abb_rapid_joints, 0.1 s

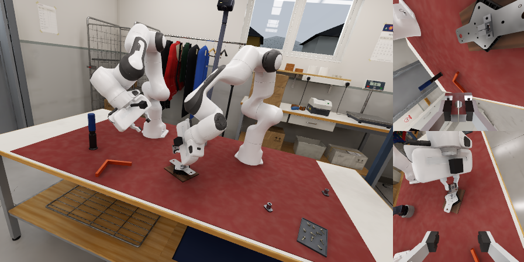R joints -28 9 41 123 44 65 -89, 551 -139 275, -24 67 -70, 92 -9 -39, 56. L joints 28 16 0 127 65 52 -63, 494 12 176, -25 -68 -69, 58 47 -67, 17. Camera 1262 303 576, -90 -25 -35, -31 94 13
T_ROB_R: MoveAbsJ [-28.2,9.1,40.8,123.2,44.4,64.8,-88.6], vmax, fine, tool0;
T_ROB_R: g_MoveTo 55.9;
T_ROB_L: MoveAbsJ [28.0,15.9,0.5,126.7,64.7,52.0,-63.0], vmax, fine, tool0;
T_ROB_L: g_MoveTo 17.5;

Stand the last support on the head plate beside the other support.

T_ROB_R: MoveAbsJ [-28.9,4.8,38.0,123.8,34.7,64.1,-87.0], vmax, fine, tool0;
T_ROB_L: MoveAbsJ [31.8,14.2,0.0,129.5,60.7,45.2,-43.8], vmax, fine, tool0;
T_ROB_L: g_MoveTo 0.5;
